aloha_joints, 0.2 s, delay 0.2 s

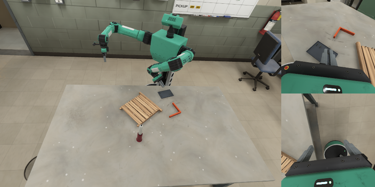R joints 111 68 -101 99 -81 97 -106, 558 -442 252, -1 0 -100, -69 -73 0, 106. L joints 107 5 -130 124 100 -103 16, 372 184 104, 7 83 -56, 100 -9 0, 6. Torso joints 560. Base. Camera 1427 586 1127, -58 -37 -73, -60 80 8
[1.866, 0.095, -2.266, 2.172, 1.749, -1.797, 0.280, 0.06, 1.934, 1.178, -1.768, 1.724, -1.413, 1.686, -1.843, 0.96, 0.560, 0.000, 0.000, 0.000]

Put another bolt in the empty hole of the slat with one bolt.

[1.920, 0.188, -2.200, 2.126, 1.724, -1.766, 0.141, 0.00, 1.934, 1.177, -1.768, 1.724, -1.413, 1.686, -1.843, 0.96, 0.560, 0.000, 0.000, 0.000]
